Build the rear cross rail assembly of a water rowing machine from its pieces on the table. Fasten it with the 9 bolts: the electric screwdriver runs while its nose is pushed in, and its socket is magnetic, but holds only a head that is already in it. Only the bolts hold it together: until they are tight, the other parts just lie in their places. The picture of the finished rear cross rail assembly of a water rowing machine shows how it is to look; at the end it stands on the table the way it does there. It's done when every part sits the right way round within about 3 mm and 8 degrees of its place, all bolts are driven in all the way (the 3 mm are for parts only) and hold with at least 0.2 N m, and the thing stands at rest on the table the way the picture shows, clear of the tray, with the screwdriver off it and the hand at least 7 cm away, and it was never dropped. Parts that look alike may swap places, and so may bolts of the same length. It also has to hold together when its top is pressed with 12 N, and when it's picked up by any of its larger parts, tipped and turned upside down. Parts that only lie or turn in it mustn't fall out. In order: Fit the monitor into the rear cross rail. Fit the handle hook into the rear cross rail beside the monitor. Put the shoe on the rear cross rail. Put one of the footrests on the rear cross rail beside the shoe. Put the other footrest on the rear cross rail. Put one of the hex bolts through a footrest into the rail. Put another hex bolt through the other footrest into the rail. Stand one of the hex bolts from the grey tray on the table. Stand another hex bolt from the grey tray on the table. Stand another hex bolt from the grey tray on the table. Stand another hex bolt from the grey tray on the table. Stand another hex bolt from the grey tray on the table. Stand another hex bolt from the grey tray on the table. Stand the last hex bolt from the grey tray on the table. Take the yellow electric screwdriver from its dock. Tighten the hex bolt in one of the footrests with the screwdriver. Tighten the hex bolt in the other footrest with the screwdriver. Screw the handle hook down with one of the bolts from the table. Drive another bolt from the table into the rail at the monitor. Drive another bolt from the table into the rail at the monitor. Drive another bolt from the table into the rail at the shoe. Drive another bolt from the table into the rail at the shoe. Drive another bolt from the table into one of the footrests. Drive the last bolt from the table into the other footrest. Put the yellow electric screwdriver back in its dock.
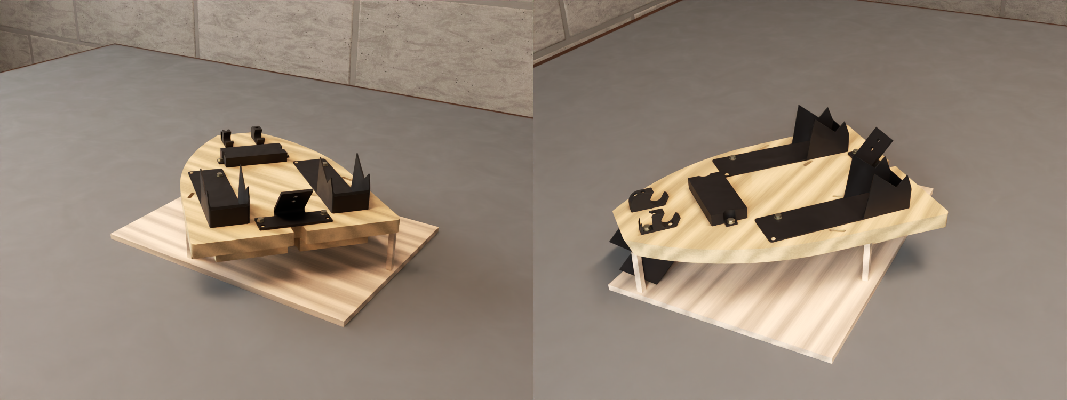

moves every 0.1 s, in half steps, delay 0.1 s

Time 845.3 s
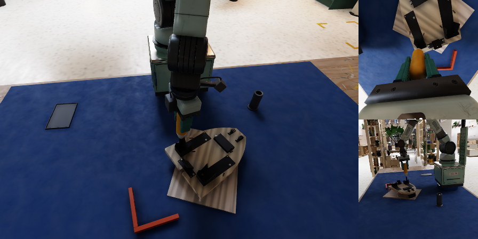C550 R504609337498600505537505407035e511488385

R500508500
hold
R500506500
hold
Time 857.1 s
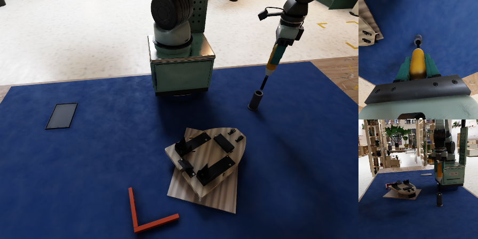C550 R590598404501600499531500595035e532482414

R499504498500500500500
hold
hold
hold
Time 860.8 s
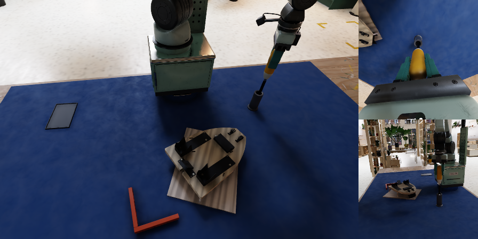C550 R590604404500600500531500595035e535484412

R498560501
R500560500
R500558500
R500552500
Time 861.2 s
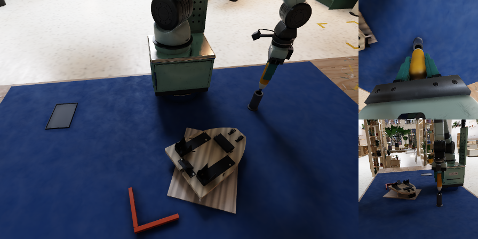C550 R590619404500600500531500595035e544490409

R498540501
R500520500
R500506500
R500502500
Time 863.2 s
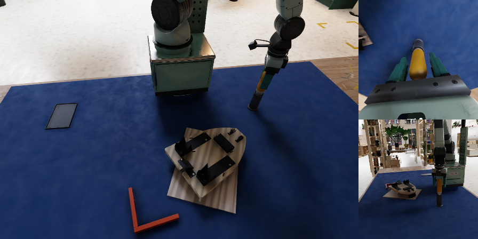C550 R589623404500600500531500595058e549494408

R500464500
R500442500e461468515
R501426502
R501420502
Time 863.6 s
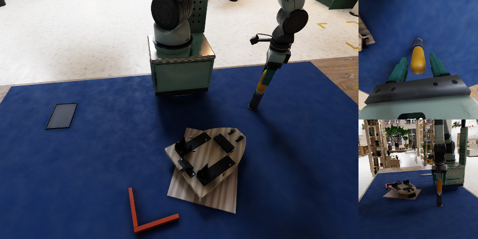C550 R590612404500600500531500595058e541487411

R500420500
R500432500
R500448500
R500472500
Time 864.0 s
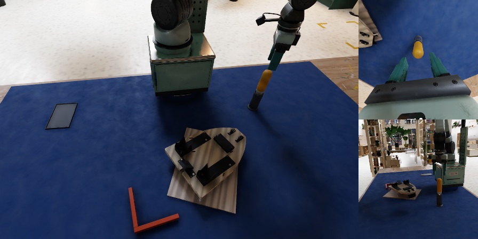C550 R590598404500600500531500595058e531482415

R500488500
hold
hold
hold
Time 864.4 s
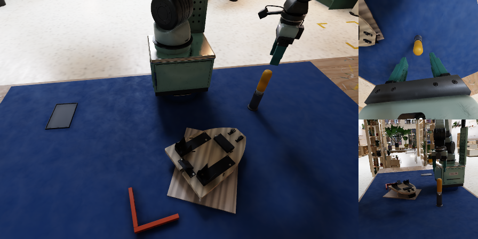C550 R590596404500600500531500595058e531481415

hold
hold
hold
hold
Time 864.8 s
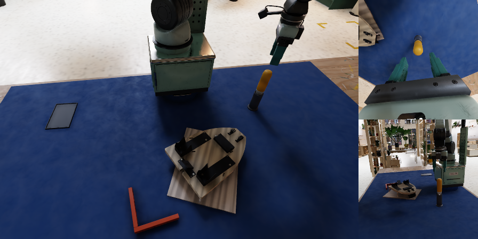C550 R590596404500600500531500595058e531481415

hold
hold
hold
hold
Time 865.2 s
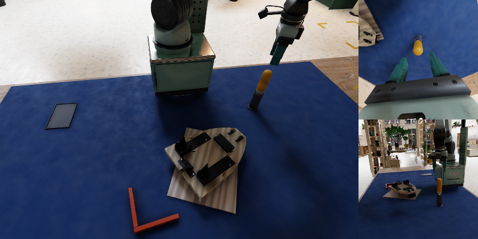C550 R590596404500600500531500595058e531481415

done
